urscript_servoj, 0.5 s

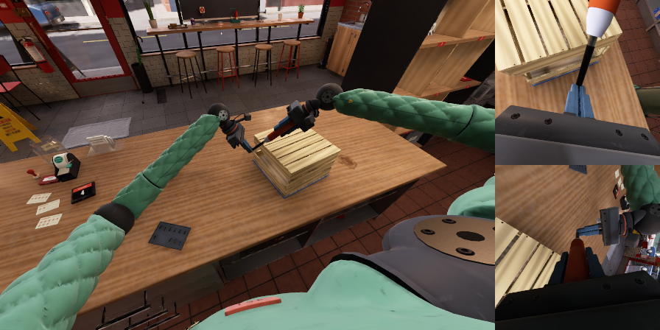R joints 49 84 -54 122 -72 49 -127, 646 -375 1095, 31 64 -71, 30 64 71, 31. L joints 53 6 -58 90 76 -87 134, 699 -264 987, -25 -52 -82, -90 43 0, 1. Torso joints 763. Base. Head -21 46. Camera 138 -37 1522, 64 -25 -73, -36 -93 0
servoj([0.8597, 1.4576, -0.9467, 2.1377, -1.2599, 0.8532, -2.2100]) # right
rq_move(183) # right
servoj([0.9314, 0.1067, -1.0179, 1.5621, 1.3303, -1.5156, 2.3359]) # left
rq_move(252) # left
set_torso([0.763])
set_base([0.000, 0.000, 0.0000])
set_head([-0.3705, 0.8017])

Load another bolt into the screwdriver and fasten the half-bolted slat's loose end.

servoj([0.8581, 1.4541, -0.9480, 2.1365, -1.2558, 0.8516, -2.2136]) # right
rq_move(207) # right
servoj([0.9258, 0.1104, -1.0143, 1.5648, 1.3324, -1.5105, 2.3302]) # left
rq_move(254) # left
set_base([0.000, 0.000, 0.0004])
